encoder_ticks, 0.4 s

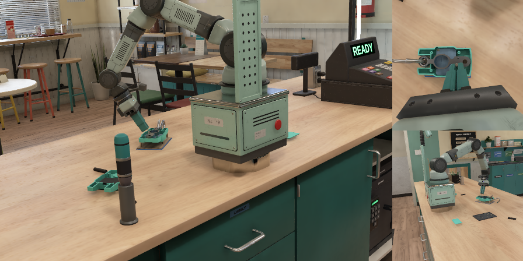R joints -7 60 15 91 -29 61 -3, 421 56 78, -36 -34 -87, -67 74 0, 6. Camera -1038 1251 552, 68 -69 -26, -72 -69 -5
1964,2736,2222,3084,1717,2746,2016,6

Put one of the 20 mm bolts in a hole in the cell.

1963,2740,2221,3082,1716,2743,2017,0
